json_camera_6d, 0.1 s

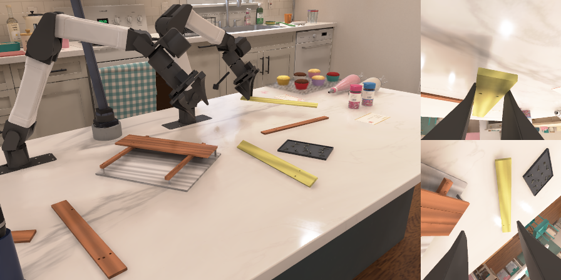R -34 -93 1062, 68 72 13, 67 -69 26, 55. L 159 -183 1490, 63 76 16, 39 -48 79, 31. Camera 1209, -3 -93 -37
{"right": {"position": [-0.034, -0.093, 1.062], "rotation": [-0.279, 0.088, 0.956, 0.674, -0.692, 0.260], "gripper": 0.055}, "left": {"position": [0.159, -0.183, 1.490], "rotation": [-0.673, 0.433, 0.599, 0.390, -0.481, 0.785], "gripper": 0.031}}

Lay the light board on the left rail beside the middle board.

{"right": {"position": [-0.010, -0.125, 1.058], "rotation": [-0.092, 0.005, 0.996, 0.621, -0.782, 0.062], "gripper": 0.055}, "left": {"position": [0.166, -0.180, 1.443], "rotation": [-0.559, 0.330, 0.760, 0.529, -0.564, 0.634], "gripper": 0.028}}
